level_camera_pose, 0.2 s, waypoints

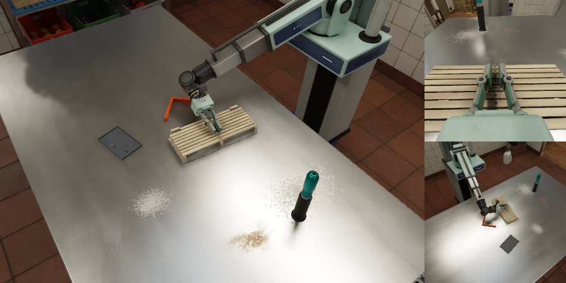R 11 922 880, 45 23 -86, -88 -4 -48, 13. Base. Camera 987, 0 75 66, 100 0 0
R503731470545523414412496452013 B500500500

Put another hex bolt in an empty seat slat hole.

R503729470
